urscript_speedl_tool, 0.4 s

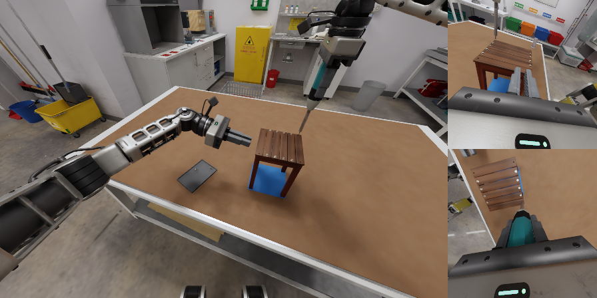R 261 168 408, 0 100 0, 27 0 96, 34. L 72 308 354, 94 22 -26, -26 -3 -97, 10. Base. Head 0 44. Camera 529, 0 70 72, 100 0 0

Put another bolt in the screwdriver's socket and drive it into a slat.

speedl(in_tool([-0.001, -0.001, 0.004, 0.00, 0.00, 0.00]), a=5) # right
rq_move(252) # right
speedl(in_tool([-0.078, -0.011, -0.058, 0.33, -0.41, -0.37]), a=5) # left
rq_move(224) # left
set_base([0.000, 0.000, 0.000])
set_head([0.00, 0.00])
